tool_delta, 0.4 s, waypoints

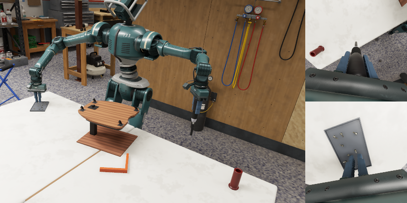R -729 766 1543, 0 100 0, -99 0 -10, 10. L 267 514 1085, 0 100 0, -23 0 97, 35. Base. Camera 808, 4 41 91, 100 -10 0

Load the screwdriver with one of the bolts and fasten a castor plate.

R499501527501500502501 L500500499500500500486 B500500500
